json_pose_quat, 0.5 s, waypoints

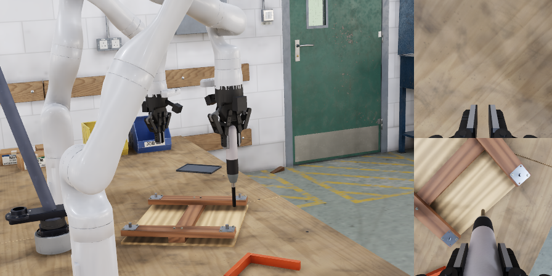R 483 -66 247, 0 1 -100, 96 29 1, 32. L 401 400 180, 1 0 -100, -77 -64 -1, 12. Camera -75 -1509 584, 31 93 -21, 94 -33 -5
{"right": {"position": [0.483, -0.066, 0.247], "rotation": [0.002, -0.594, -0.804, -0.006], "gripper": 0.032}, "left": {"position": [0.401, 0.400, 0.180], "rotation": [0.003, -0.906, 0.424, -0.002], "gripper": 0.012}}

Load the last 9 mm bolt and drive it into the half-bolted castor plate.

{"right": {"position": [0.444, -0.160, 0.251], "rotation": [0.004, -0.605, -0.797, 0.001], "gripper": 0.000}, "left": {"position": [0.401, 0.400, 0.181], "rotation": [0.004, -0.906, 0.424, -0.002]}}
